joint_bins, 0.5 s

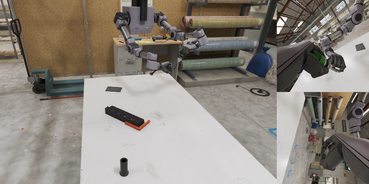R joints 43 -3 53 72 -87 -142, 644 -7 252, 55 67 -51, -65 72 24, 0, tips 15 40 108, 21 51 109, 5 44 66, -12 42 59, -27 39 54. L joints 64 -1 43 67 -102 -76, 649 54 385, -6 -47 -88, 8 88 -47, 29, tips 14 -24 124, 22 -68 125, 5 -68 125, -12 -43 56, -28 -40 51. Torso joints 563. Base. Camera 1844 -993 831, -78 43 -45, 47 88 2

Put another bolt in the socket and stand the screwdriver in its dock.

128 128 128 128 128 128 2 128 128 128 128 128 128 128 128 128 128 128 128 128 128 128 128 128 128 128 128 128 38 127 134 132 128 125 129 128 126 129 128 128 128 128 128 128 128 128 128 128
